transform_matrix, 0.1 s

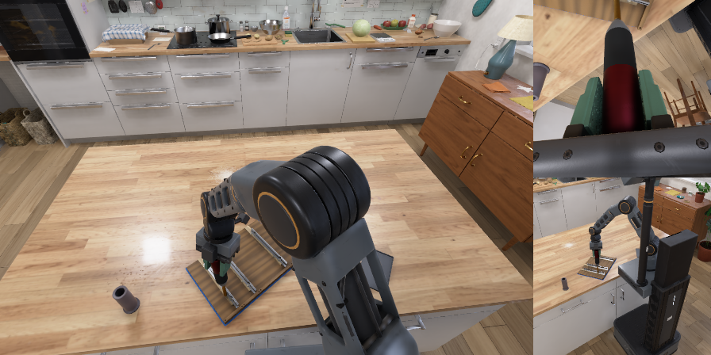R 370 264 206, -23 13 -96, -47 -88 0, 34. Base. Camera 22 161 829, 73 -5 -68, -7 -100 0
matrix: 0.853 -0.466 -0.234 0.370 -0.449 -0.885 0.126 0.264 -0.265 -0.002 -0.964 0.206; gripper: 0.034
base: 0.000 0.000 0.000

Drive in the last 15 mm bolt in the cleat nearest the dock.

matrix: 0.855 -0.466 -0.229 0.370 -0.450 -0.885 0.121 0.264 -0.259 0.000 -0.966 0.203; gripper: 0.000
